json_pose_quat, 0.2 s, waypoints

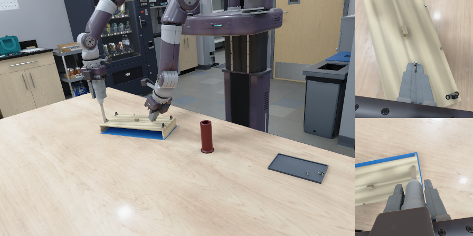R 566 -244 169, 1 0 -100, 42 -91 0, 35. L 444 -50 70, 0 -59 -81, -100 0 0, 2. Base. Camera 1031 804 487, -59 -70 -39, -73 67 -10
{"right": {"position": [0.566, -0.244, 0.169], "rotation": [0.000, 0.976, 0.216, 0.003], "gripper": 0.035}, "left": {"position": [0.444, -0.050, 0.070], "rotation": [0.219, 0.672, -0.674, 0.216], "gripper": 0.002}, "base": [0.000, 0.000, 0.000]}

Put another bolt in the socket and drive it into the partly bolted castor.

{"right": {"position": [0.567, -0.244, 0.169], "rotation": [0.001, 0.976, 0.218, 0.004], "gripper": 0.000}, "left": {"position": [0.445, -0.051, 0.070], "gripper": 0.005}}
